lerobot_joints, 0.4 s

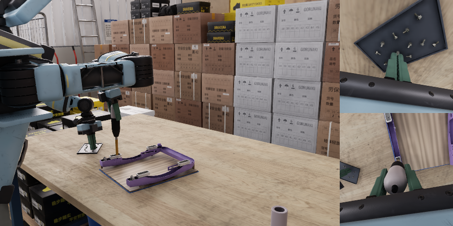R joints 115 12 -91 95 80 -90 92, 493 3 217, 20 -3 -98, -16 -99 0, 35. L joints 88 46 -86 85 81 -68 -48, 529 269 17, 1 -16 -99, 100 7 0, 2. Torso joints 440. Base. Camera -234 -1089 514, 67 71 -22, 72 -69 -2
{"right_j1.pos": 114.6, "right_j2.pos": 12.0, "right_j3.pos": -91.1, "right_j4.pos": 95.3, "right_j5.pos": 79.8, "right_j6.pos": -89.6, "right_j7.pos": 92.4, "right_grip.pos": 32, "left_j1.pos": 87.9, "left_j2.pos": 46.1, "left_j3.pos": -85.9, "left_j4.pos": 84.9, "left_j5.pos": 80.9, "left_j6.pos": -68.4, "left_j7.pos": -47.9, "left_grip.pos": 1, "t1.pos": 439.8, "forward.pos": 0.0, "left.pos": 0.0, "turn_left.pos": 0.0}

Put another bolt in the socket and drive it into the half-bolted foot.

{"right_j1.pos": 114.3, "right_j2.pos": 12.0, "right_j3.pos": -91.2, "right_j4.pos": 95.4, "right_j5.pos": 79.5, "right_j6.pos": -89.4, "right_j7.pos": 92.5, "right_grip.pos": 0, "left_j1.pos": 87.9, "left_j2.pos": 46.2, "left_j3.pos": -85.9, "left_j4.pos": 84.9, "left_j5.pos": 80.9, "left_j6.pos": -68.4, "left_j7.pos": -47.9, "left_grip.pos": 0, "t1.pos": 439.8, "forward.pos": -0.1, "left.pos": 0.0, "turn_left.pos": 0.0}
